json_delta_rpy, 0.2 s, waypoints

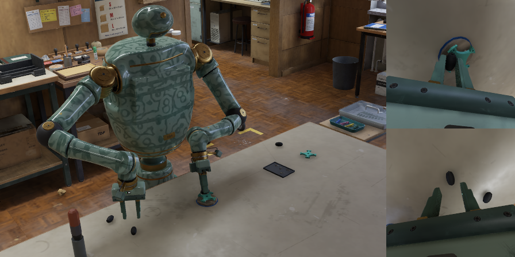R 419 -358 840, 0 0 -100, -56 -83 0, 38. L 403 -15 794, 38 -16 -91, 84 -35 41, 20. Base. Camera 1682 -1003 1797, -73 54 -41, 61 79 -4

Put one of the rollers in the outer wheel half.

{"right": {"position": {"x": 0.5, "y": -0.2, "z": -0.5}, "rotation": {"roll": 0.0, "pitch": -0.3, "yaw": 0.4}}, "left": {"position": {"x": 0.4, "y": -0.1, "z": -3.4}, "rotation": {"roll": 0.1, "pitch": 0.1, "yaw": 0.0}, "grip": 0.14}, "base": {"forward": -0.1, "left": -0.1, "turn_left": 0.0}}
